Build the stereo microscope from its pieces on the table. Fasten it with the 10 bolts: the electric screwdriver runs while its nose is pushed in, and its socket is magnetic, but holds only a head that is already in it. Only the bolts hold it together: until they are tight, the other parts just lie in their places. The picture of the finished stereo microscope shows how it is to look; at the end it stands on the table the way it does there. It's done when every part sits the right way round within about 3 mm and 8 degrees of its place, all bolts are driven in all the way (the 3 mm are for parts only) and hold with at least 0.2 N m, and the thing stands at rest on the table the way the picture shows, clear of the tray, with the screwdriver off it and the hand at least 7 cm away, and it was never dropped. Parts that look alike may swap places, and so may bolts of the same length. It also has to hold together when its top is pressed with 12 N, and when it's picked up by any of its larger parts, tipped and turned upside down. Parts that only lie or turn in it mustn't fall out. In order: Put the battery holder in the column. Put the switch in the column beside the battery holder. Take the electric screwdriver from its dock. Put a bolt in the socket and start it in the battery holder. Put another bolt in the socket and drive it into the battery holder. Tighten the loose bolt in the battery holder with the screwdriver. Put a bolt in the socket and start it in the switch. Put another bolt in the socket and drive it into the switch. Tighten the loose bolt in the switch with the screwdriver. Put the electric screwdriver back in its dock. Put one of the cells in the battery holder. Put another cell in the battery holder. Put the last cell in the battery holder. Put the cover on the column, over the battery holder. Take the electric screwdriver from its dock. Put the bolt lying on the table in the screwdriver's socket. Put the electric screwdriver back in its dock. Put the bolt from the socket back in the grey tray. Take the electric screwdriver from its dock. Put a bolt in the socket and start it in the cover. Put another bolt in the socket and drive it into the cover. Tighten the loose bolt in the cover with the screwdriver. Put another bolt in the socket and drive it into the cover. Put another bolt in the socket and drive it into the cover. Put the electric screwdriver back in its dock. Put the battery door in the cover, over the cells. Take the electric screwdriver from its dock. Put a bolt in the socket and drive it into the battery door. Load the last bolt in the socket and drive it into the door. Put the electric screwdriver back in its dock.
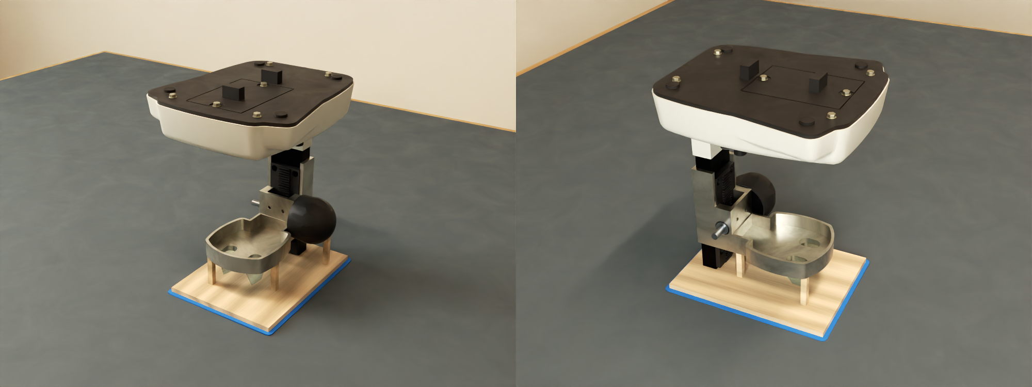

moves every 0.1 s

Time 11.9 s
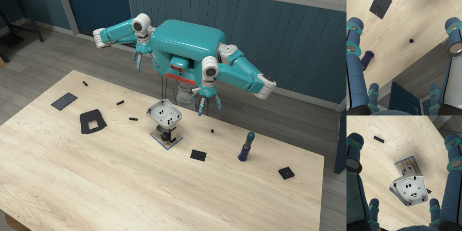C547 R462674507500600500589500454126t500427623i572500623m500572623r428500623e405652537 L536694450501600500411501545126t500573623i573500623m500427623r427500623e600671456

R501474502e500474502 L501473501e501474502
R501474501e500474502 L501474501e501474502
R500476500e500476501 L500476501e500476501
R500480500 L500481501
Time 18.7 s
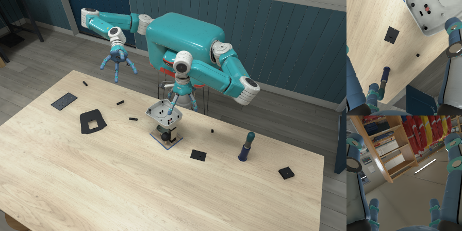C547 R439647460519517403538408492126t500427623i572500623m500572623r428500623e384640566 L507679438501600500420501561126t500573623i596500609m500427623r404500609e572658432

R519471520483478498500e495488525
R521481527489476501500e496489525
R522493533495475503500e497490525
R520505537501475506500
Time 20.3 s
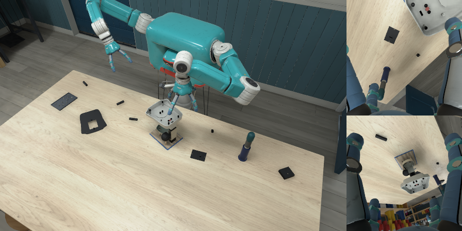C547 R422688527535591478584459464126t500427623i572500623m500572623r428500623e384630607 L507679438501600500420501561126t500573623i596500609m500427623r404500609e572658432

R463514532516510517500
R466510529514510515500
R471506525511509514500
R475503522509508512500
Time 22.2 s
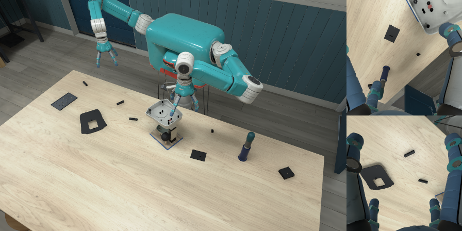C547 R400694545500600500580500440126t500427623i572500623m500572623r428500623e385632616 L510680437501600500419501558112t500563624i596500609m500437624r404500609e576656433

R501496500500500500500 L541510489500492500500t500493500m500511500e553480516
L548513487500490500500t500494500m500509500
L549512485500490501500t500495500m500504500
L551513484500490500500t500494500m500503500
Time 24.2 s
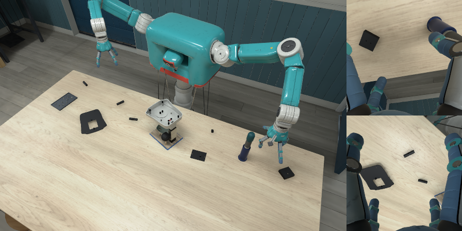C547 R400693545500600500580500440126t500427623i572500623m500572623r428500623e385631615 L611720404500600501401500489088t500551623i597500608m500449623r403500608e625638469

L539532489499492500500
L540532490500492500500
L540533490500492499500
L539533490499492499500
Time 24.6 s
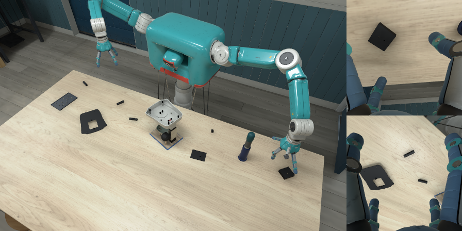C547 R400693545500600500580500440126t500427623i572500623m500572623r428500623e385631615 L628735400500600501403500477088t500551623i597500608m500449623r403500608e624647463

L536531491499493500500
L526523493500495500500
L516515495500496500500
L508506497
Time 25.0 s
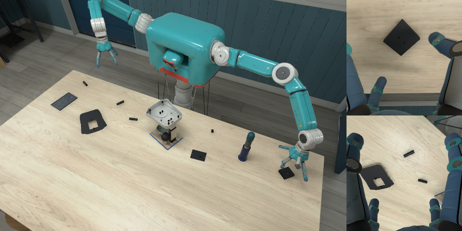C547 R400693545500600500580500440126t500427623i572500623m500572623r428500623e385631615 L640746396500600500405500469088t500551623i597500608m500449623r403500608e622658457

hold
hold
hold
hold
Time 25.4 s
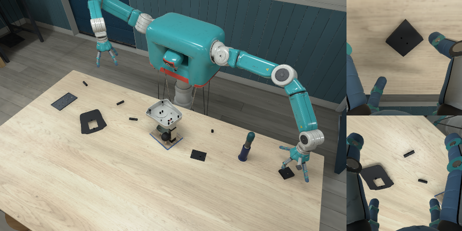C547 R400693545500600500580500440126t500427623i572500623m500572623r428500623e385631615 L641747396500600500405500469088t500551623i597500608m500449623r403500608e622659457

hold
hold
hold
hold
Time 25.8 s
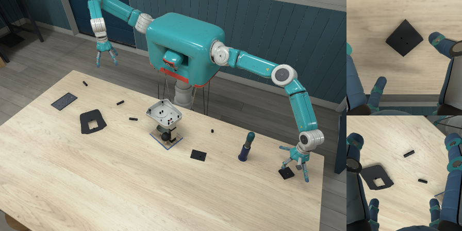C547 R400693545500600500580500440126t500427623i572500623m500572623r428500623e385631615 L641747396500600500405500469088t500551623i597500608m500449623r403500608e622659457

hold
hold
hold
hold
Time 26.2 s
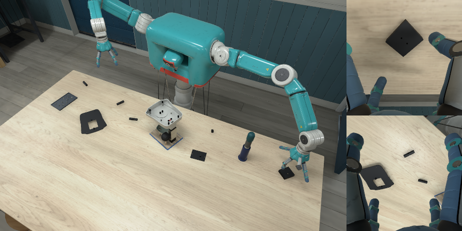C547 R400693545500600500580500440126t500427623i572500623m500572623r428500623e385631615 L641746396500600500405500469088t500551623i597500608m500449623r403500608e622659457

hold
hold
hold
hold
hold
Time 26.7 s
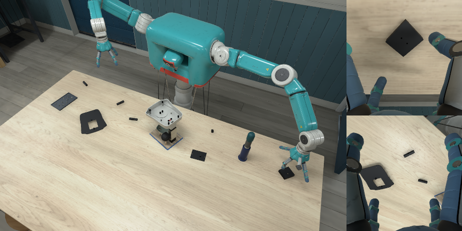C547 R400693545500600500580500440126t500427623i572500623m500572623r428500623e385631615 L641746396500600500405500469088t500551623i597500608m500449623r403500608e622659457

L500500501
L498505502
L497512502
L496519502
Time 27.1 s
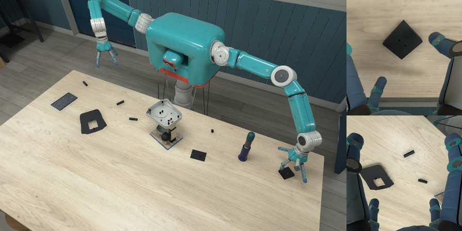C547 R400693545500600500580500440126t500427623i572500623m500572623r428500623e385631615 L640749396500600500405500469088t500551623i597500608m500449623r403500608e621660457

L496524503
L497522503e496510495
Re500499499 L498517502
L499513501499500499500
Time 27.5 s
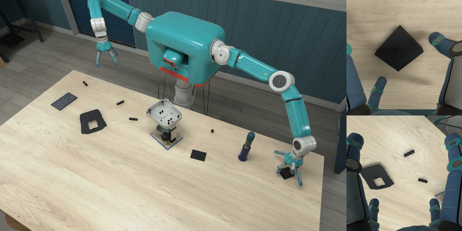C547 R400693545500600500580500440126t500427623i572500623m500572623r428500623e385630615 L639759397500600500405500468088t500551623i597500608m500449623r403500608e620665455

L499513503
L500505500
L499504500
L500501500
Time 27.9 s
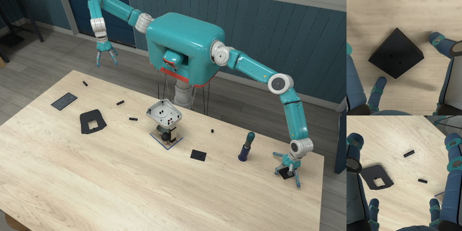C547 R400693545500600500580500440126t500427623i572500623m500572623r428500623e385631615 L638763397501600500405501469088t500551623i597500608m500449623r403500608e620668454

hold
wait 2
L500499500t500499500m500501500
Lt500494500m500505500
Lt500495500
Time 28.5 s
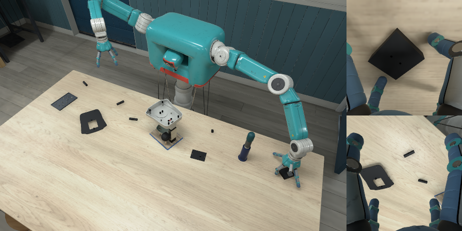C547 R400693545500600501580500440126t500427623i572500623m500572623r428500623e385631615 L638764397501600500405501469083t500548623i597500608m500451623r403500608e620669454

Lm500505500
Lt500498500m500505500
Lt500496500m500505500
Lt500496500m500505500
Lt500495500m500505500
Lt500495500m500505500
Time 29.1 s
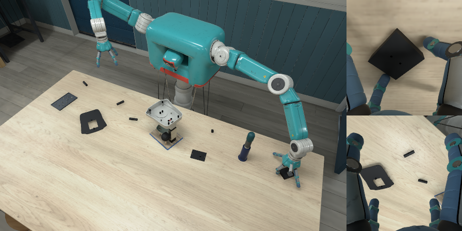C547 R400693545500600500580500440126t500427623i572500623m500572623r428500623e385631615 L638764397501600500405501469069t500542623i597500608m500459623r403500608e620669454

Lt500495500m500505500
Lt500495500m500505500
Lt500495500m500505500
Lt500495500m500505500
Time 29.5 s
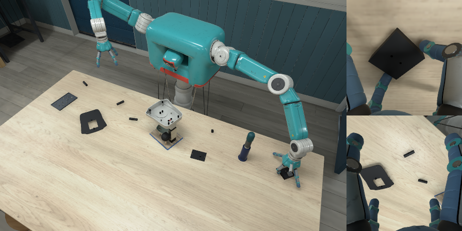C547 R400693545500600500580500440126t500427623i572500623m500572623r428500623e385631615 L638764397501600500405501469059t500536623i597500608m500464623r403500608e620669454

Lt500495500m500505500
Lt500499500m500501500
Lt500496499i499500501m500506499r501500501
Lt500492498i497500503m500512497r503500503
Lt500490496i494500505m500515495r506500505
Lt500490497i494500505r506500505
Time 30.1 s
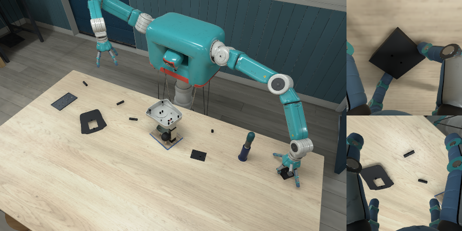C547 R400693545500600500580500440126t500427623i572500623m500572623r428500623e385631615 L638764397501600500405501469052t500533623i594500611m500467623r406500611e620669454

Lt500489497i494500505m500515496r506500505
Li495500504r505500504
Li495500504r505500504
hold
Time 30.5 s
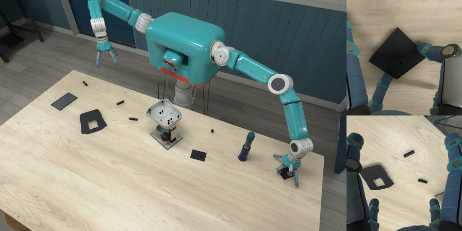C547 R400693545500600500580500440126t500427623i572500623m500572623r428500623e385631615 L638764397501600500405501469052t500532623i587500616m500467623r413500616e620669454

Li497500502r503500502
Lm500516495
hold
Li499500500r501500500
Li499500501r501500501
Li498500501m500515496r502500501
Li497500502r503500502
Li498500501r502500501
Li498500501r502500501
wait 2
Li499500501r501500501
Li499500501r501500501
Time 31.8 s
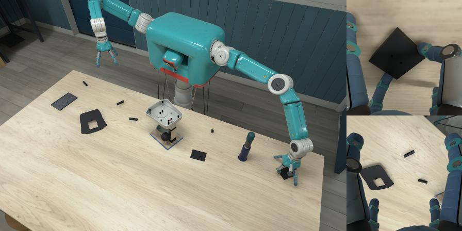C547 R400693545500600500580500440126t500427623i572500623m500572623r428500623e385631615 L638764397501600500405501469052t500532623i581500620m500467623r419500620e620669454

Li499500500r501500500
Li503500498r497500498
Li503500498r497500498
Li499500500r501500500
Li499500501r501500501
Li498500501r502500501
Li498500501r502500501
Li501500499r499500499
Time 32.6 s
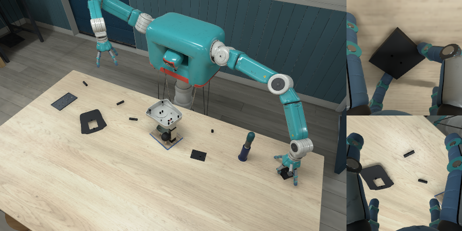C547 R400693545500600500580500440126t500427623i572500623m500572623r428500623e385631615 L638764397501600500405501469052t500532623i580500620m500467623r420500620e620669454

R503498497498499498500t500508500i492500500m500492500r508500500 L500496500i500500499r500500499
R507497492495496495500t500512500i488500500m500488500r512500500 L500491500i499500500r501500500
R513495484491491490500t500511500i489500500m500489500r511500500 L501483501i497500501r503500501
R521493473485485484500t500509499i490500499m500490499r510500499 L501474501500500501500i496500502r504500502
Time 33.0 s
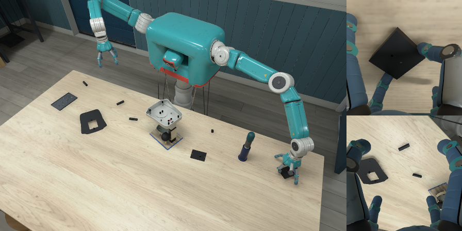C547 R403692541508599494583489446110t500438623i562500624m500562624r438500624e385631615 L638760398501600500405501469052t500532623i579500620m500467623r421500620e620666455

R527492466479482480500t500506500i489500500m500489500r511500500 L496468503501501502500
R530491463475481480500t500505500i489500500m500489500r511500500 L487464507502501503500
R530492463473481481500t500505500i488500500m500488500r512500500 L478462511503501504500
R529492463471482482500t500506500i489500500m500489500r511500500 L471460514505502506500
